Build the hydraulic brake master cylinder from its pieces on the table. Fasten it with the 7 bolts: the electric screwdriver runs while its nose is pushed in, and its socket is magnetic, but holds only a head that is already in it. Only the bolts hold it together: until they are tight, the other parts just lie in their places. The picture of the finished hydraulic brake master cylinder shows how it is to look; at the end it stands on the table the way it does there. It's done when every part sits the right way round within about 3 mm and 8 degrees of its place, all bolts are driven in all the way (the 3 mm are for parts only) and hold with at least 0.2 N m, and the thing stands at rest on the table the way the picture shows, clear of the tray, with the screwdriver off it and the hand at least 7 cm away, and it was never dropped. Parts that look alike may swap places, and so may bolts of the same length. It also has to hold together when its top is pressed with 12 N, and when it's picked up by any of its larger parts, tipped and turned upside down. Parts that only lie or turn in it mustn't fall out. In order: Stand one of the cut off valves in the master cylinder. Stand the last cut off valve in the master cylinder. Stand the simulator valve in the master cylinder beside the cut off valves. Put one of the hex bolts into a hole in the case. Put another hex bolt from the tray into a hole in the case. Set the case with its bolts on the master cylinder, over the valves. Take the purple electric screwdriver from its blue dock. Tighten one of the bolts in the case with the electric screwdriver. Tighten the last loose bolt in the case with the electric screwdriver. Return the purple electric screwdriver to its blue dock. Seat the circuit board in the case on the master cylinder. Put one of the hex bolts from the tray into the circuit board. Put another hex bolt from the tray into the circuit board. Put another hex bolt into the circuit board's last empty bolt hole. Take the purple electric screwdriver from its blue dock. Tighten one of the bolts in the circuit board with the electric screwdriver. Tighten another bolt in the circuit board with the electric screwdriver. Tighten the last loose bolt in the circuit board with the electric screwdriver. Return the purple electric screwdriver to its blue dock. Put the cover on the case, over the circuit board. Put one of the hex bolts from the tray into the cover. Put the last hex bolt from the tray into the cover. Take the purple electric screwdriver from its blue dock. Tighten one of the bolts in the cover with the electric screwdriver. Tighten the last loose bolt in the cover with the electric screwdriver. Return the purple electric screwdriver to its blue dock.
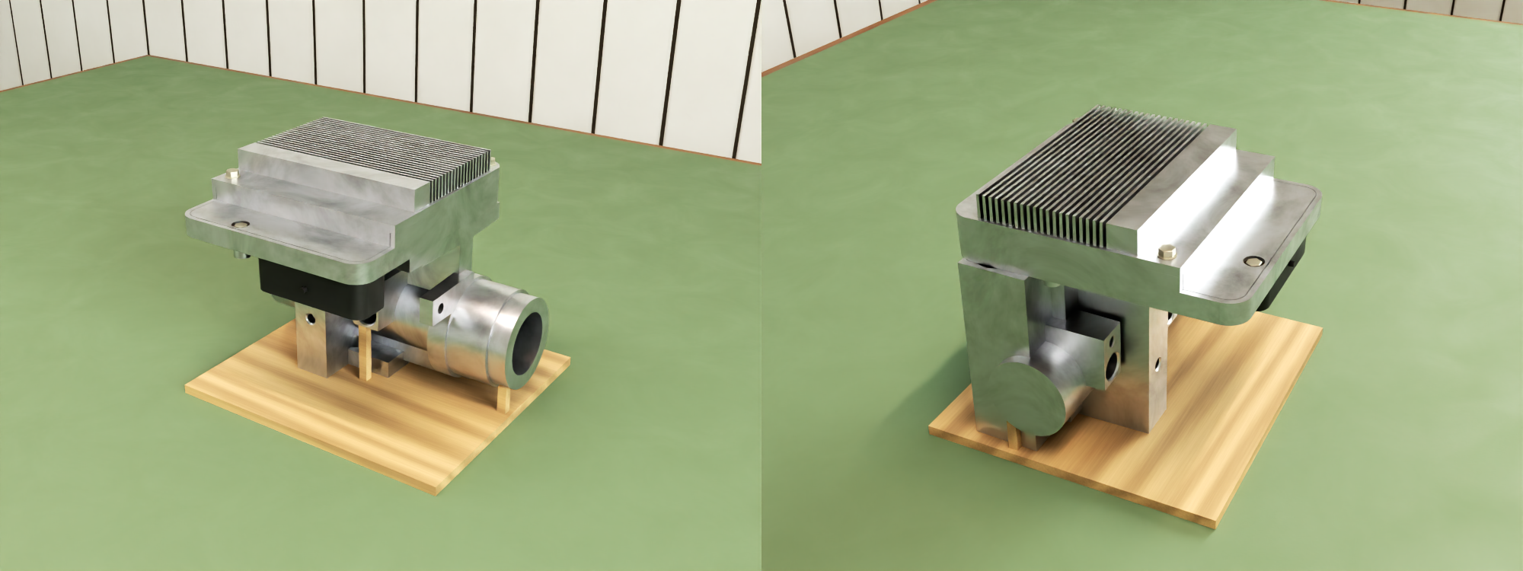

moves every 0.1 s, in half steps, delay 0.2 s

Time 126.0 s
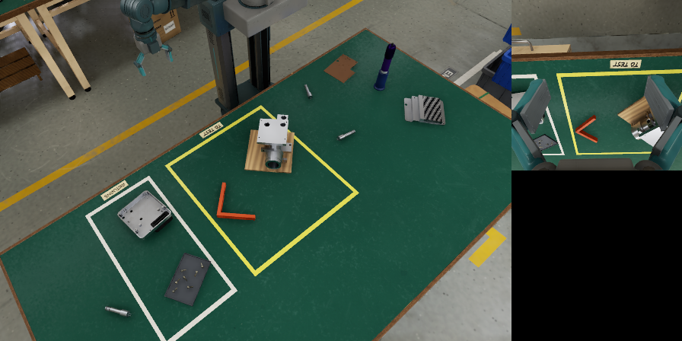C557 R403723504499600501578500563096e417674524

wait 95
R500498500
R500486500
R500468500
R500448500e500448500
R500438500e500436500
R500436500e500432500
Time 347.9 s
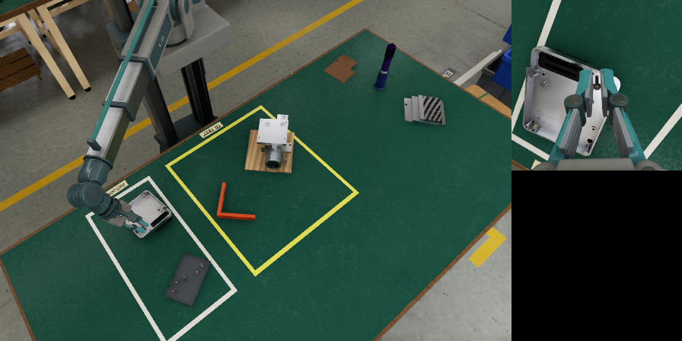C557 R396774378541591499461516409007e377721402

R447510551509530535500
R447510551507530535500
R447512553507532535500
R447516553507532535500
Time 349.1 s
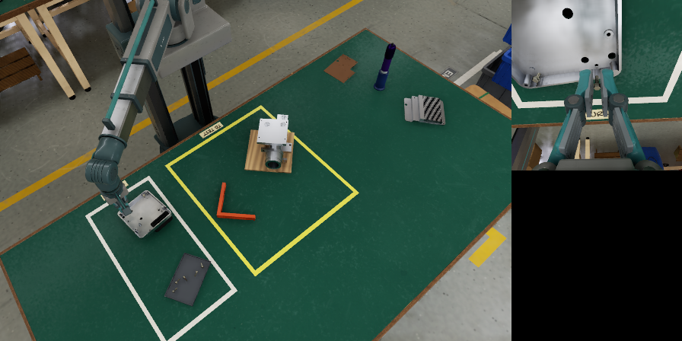C557 R375782399493600503423497436007e382723422

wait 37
R500506500498496500500
R500510502498492500500
R500518502498492500500
R502520500498494500500
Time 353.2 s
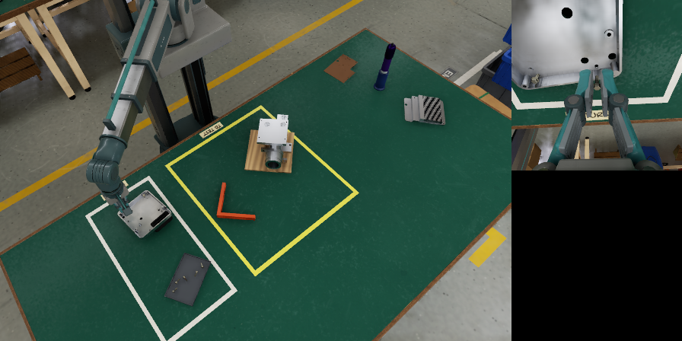C557 R375783399493600503424496436007e383724422

R502520498
R501518496
hold
R500510498
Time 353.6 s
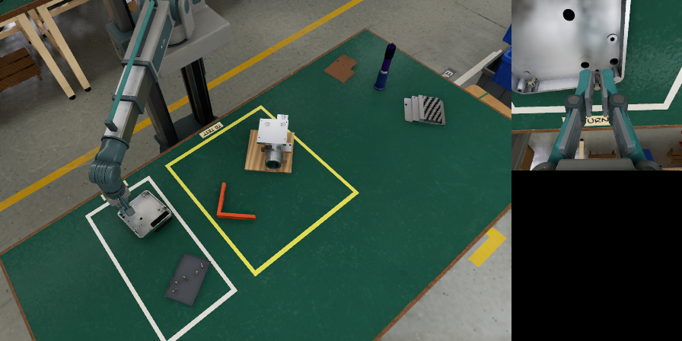C557 R375786399492600501426495433007e383726423

hold
R500506500
hold
R500504502
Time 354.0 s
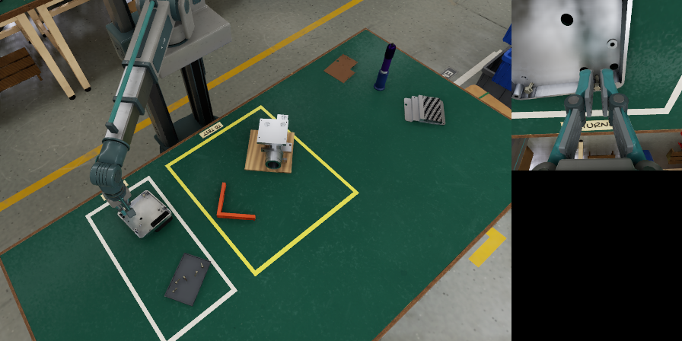C557 R375788399492600501426495433007e383728423

hold
hold
hold
hold
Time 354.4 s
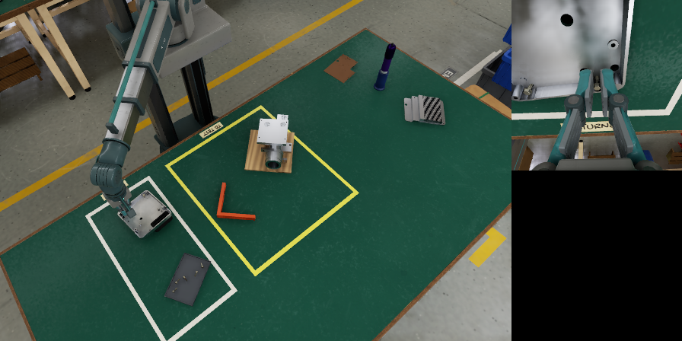C557 R375788399492600501426495433007e383728423

hold
hold
hold
R500502500
hold
hold
R500502500
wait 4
R498500500500500500515
R498500500500500500505
hold
hold
